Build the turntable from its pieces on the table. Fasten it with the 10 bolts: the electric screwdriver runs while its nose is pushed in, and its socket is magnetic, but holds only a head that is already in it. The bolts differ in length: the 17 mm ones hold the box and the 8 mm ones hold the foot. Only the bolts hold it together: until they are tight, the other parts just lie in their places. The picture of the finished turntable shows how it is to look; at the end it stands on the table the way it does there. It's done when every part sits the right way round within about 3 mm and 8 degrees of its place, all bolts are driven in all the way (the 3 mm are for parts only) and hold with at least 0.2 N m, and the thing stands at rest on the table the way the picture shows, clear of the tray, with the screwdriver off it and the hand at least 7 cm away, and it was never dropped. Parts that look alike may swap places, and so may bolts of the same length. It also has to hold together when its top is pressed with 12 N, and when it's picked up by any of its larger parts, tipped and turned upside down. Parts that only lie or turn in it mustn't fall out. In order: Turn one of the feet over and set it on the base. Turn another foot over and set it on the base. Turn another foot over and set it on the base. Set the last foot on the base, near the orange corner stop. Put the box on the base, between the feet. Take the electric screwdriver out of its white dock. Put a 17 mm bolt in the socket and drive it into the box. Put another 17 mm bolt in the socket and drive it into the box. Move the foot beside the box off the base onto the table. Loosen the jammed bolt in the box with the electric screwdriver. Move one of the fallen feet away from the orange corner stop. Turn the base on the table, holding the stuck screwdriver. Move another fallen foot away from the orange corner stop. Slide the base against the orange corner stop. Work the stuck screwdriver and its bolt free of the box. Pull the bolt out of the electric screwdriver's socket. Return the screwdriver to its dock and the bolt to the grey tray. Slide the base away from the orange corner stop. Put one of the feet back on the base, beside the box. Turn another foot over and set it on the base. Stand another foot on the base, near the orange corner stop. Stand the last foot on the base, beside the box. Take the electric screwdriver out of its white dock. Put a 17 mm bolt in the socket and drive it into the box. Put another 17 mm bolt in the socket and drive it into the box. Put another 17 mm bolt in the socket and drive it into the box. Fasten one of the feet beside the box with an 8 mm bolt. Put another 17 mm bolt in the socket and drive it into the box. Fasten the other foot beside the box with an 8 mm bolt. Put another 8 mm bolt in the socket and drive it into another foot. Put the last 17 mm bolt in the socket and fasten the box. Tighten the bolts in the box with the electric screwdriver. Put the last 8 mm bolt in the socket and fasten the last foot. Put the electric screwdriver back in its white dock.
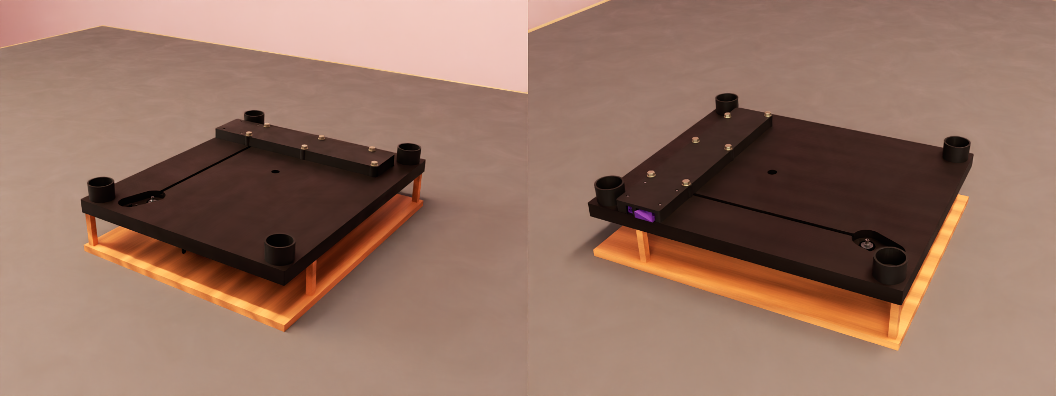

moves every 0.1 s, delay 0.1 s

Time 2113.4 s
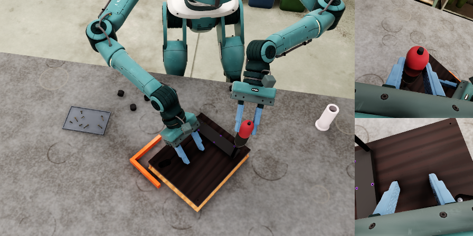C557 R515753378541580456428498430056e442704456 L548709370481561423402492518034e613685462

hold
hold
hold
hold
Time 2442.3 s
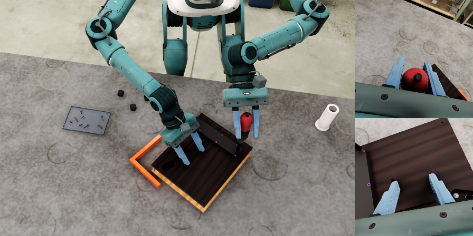C557 R516753378542578454428498430056e442702457 L549708366505559419400501494035e601687459

hold
hold
hold
hold
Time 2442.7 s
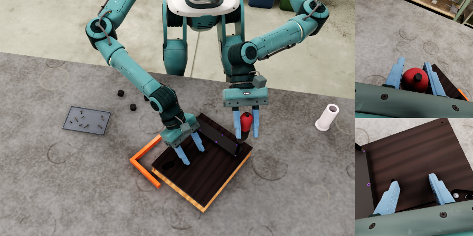C557 R516753378542578454428498430056e442702457 L549708366505559419400501494035e601687459

hold
hold
hold
hold
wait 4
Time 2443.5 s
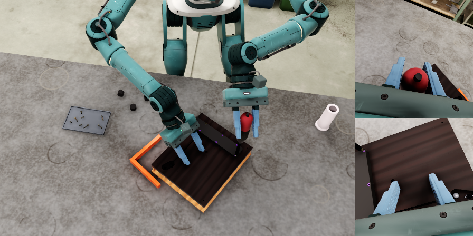C557 R516753378542578454428498430056e442702457 L549708366505559419400501494035e601687459

hold
hold
hold
hold
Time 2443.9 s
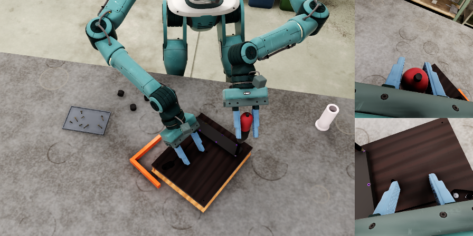C557 R516753378542578454428498430056e442702457 L549708366505559419400501494035e601687459

hold
hold
hold
hold
hold
